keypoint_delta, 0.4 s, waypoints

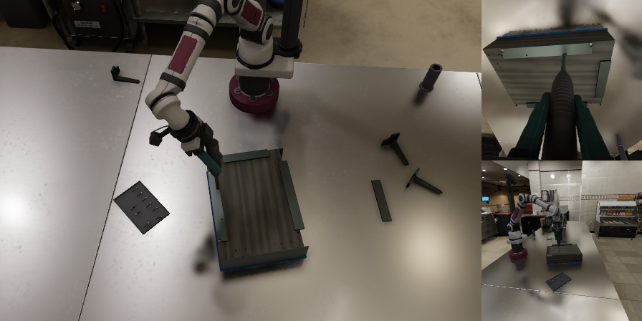R -61 886 563, 41 91 -2, 1 2 100, 32. Camera 1108, 0 84 54, 100 0 0

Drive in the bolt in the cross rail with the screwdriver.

R501503499502501536501499472
